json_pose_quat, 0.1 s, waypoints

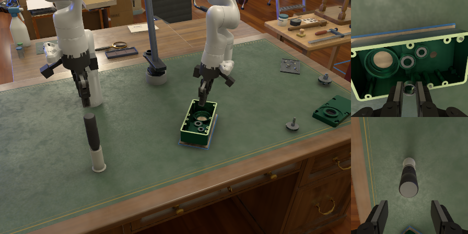R 475 -401 302, 0 1 -100, -100 0 0, 53. L 420 30 140, 0 -17 -99, 70 -70 12, 16. Camera 1319 -482 829, -73 32 -60, 40 91 0
{"right": {"position": [0.475, -0.401, 0.302], "rotation": [0.002, -0.707, 0.707, 0.002], "gripper": 0.053}, "left": {"position": [0.420, 0.030, 0.140], "rotation": [0.079, 0.922, 0.377, -0.031], "gripper": 0.016}}

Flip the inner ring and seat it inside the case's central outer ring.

{"right": {"position": [0.475, -0.400, 0.302], "rotation": [0.003, -0.707, 0.707, 0.003], "gripper": 0.057}, "left": {"position": [0.418, 0.020, 0.130], "rotation": [0.029, 0.911, 0.410, -0.010], "gripper": 0.000}}
